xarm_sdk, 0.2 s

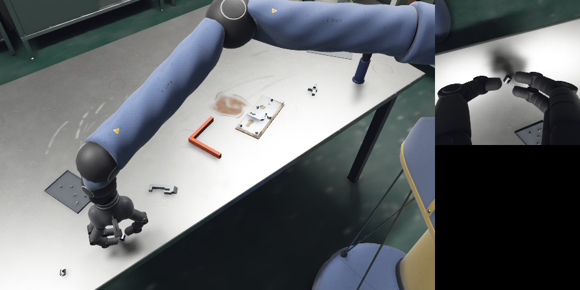R 943 -1 26, 0 0 -100, 94 33 0, 20, tips 0 -22 159, 15 21 160, -15 21 160. Base. Camera 684 510 997, -1 -65 -76, -100 2 0
arm.set_servo_cartesian([942.6, -1.1, 26.1, -179.7, 0.1, 109.2])
arm.set_gripper_position(110)
arm.move_thumb(0.0, -21.7, 158.6)
arm.move_index(15.2, 20.6, 160.3)
arm.move_middle(-15.2, 20.6, 160.3)
base.move(0.0, 0.0, 0.0)

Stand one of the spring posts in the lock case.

arm.set_servo_cartesian([941.8, 4.2, 14.7, -179.7, 0.1, 109.2])
arm.set_gripper_position(111)
arm.move_thumb(0.0, -21.9, 158.7)
arm.move_index(15.2, 20.5, 160.5)
arm.move_middle(-15.2, 20.5, 160.5)
base.move(0.0, 0.1, 0.0)
